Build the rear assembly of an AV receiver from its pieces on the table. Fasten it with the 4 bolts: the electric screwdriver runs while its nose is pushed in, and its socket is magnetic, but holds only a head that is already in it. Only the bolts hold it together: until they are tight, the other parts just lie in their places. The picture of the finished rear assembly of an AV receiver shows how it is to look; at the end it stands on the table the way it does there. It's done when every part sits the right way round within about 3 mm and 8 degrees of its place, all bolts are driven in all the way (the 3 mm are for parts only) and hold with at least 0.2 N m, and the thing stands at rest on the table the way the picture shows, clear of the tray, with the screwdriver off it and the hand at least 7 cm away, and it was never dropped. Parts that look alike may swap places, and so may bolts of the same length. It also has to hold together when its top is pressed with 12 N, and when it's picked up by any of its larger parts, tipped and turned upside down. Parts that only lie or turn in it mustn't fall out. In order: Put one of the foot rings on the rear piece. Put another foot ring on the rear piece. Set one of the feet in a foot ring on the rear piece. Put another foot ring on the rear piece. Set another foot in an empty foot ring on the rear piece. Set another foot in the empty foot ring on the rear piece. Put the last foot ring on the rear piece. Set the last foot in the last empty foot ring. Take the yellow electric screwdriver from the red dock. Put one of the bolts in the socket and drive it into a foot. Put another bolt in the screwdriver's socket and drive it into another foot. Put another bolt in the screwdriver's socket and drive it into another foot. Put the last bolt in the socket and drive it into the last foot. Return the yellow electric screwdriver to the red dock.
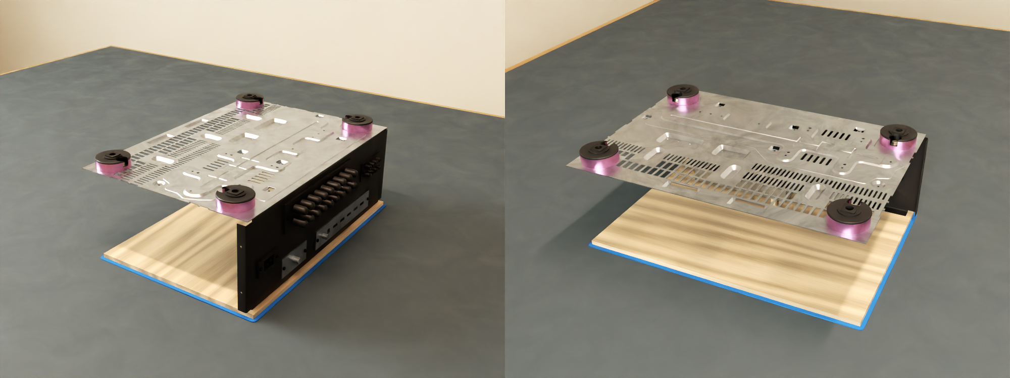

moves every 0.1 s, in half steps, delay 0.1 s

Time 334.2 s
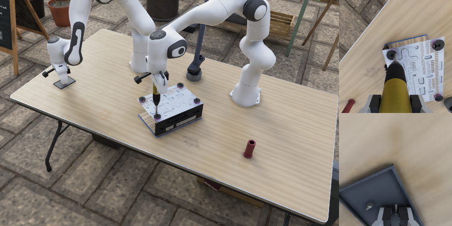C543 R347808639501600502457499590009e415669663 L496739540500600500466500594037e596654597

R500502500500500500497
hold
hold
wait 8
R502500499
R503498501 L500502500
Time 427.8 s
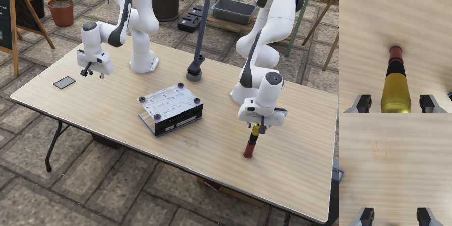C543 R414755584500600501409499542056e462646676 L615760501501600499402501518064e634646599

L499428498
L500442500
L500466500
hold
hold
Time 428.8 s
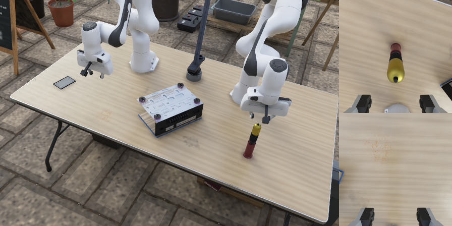C543 R414755584500600501409499542056e462646676 L615745501500600499402501518064e642646607

hold
hold
hold
hold
hold
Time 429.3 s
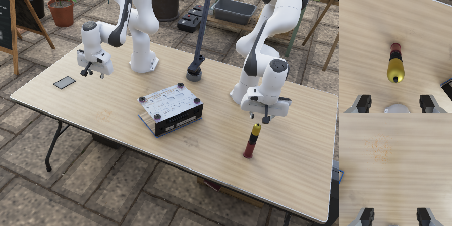C543 R414755584500600501409499542056e462646676 L615745501500600499402501518064e642646607

done
